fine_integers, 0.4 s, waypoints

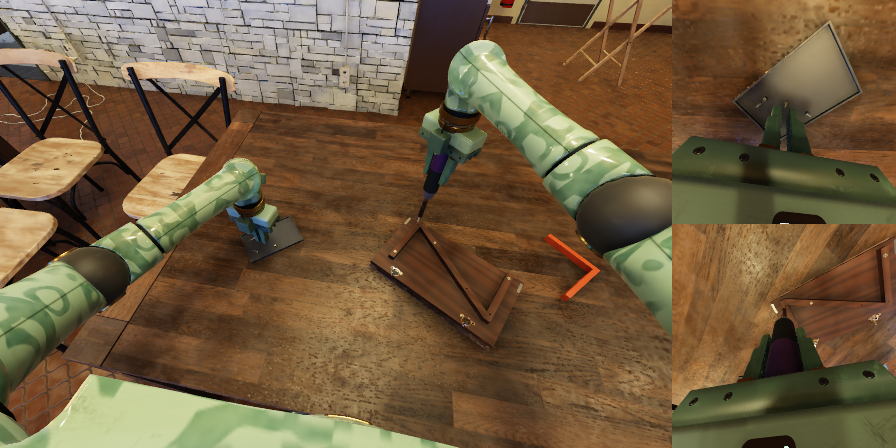R 611 -128 983, 0 0 -100, -71 -71 0, 33. L 510 272 791, 0 0 -100, -21 -98 0, 9. Base. Camera 131 12 1394, 60 10 -79, 16 -99 0
61149,-12757,98292,-29019,12024,2,3279,51022,27235,79136,-31211,3240,17,919,0,0,0

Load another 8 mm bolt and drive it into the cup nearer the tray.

60970,-13044,97723,-29020,12027,0,2279,51003,27233,79145,-31210,3240,13,959,0,6,0
